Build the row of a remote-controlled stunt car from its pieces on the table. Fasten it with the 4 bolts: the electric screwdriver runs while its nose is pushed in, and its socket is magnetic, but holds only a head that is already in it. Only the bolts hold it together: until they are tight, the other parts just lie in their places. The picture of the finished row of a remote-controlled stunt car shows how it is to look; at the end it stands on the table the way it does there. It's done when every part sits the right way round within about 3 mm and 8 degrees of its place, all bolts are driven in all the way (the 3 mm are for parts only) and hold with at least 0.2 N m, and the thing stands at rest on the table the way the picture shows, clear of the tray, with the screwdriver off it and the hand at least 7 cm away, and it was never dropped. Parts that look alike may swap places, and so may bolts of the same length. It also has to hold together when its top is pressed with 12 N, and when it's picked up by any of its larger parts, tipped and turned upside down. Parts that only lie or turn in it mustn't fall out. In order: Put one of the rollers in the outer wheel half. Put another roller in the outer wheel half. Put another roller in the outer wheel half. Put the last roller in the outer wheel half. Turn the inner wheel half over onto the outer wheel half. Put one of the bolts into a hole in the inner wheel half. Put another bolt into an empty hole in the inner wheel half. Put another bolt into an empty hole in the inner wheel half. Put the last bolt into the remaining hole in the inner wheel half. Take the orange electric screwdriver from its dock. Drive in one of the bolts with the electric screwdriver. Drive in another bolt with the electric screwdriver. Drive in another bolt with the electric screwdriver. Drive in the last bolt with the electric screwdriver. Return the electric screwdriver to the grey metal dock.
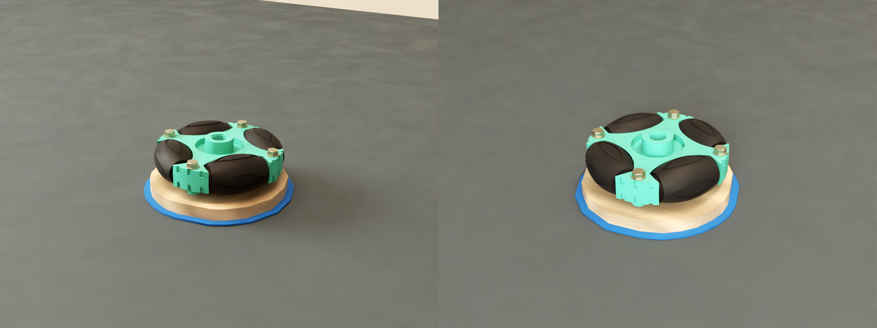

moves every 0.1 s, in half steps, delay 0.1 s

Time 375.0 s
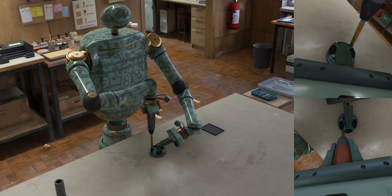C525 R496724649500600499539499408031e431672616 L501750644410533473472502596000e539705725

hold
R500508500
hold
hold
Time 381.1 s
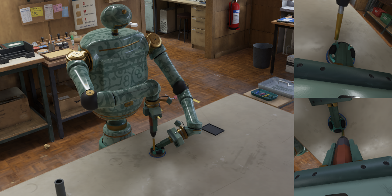C525 R498721638500600499539499408031e430668614 L501750644410533473472502596000e539705725

hold
hold
hold
hold
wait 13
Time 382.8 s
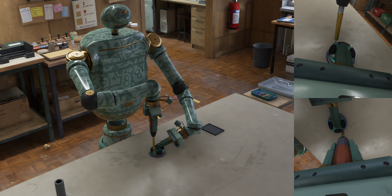C525 R498721638500600499539499408031e430668614 L501750644410533473472502596000e539705725

hold
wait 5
R501500503
R502504504
R503508502
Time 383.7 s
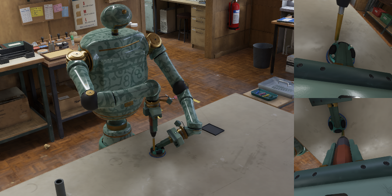C525 R498722638500600499539499408031e430668615 L501750644410533473472502596000e539705725

R502508501
R499508502
R499510502
R499510502
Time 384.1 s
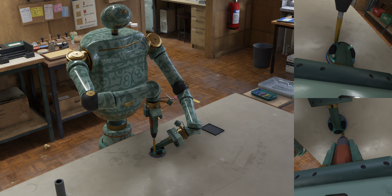C525 R499723639500600499539499408031e430669615 L501750644410533473472502596000e539705725

hold
R500506500
hold
R500506500
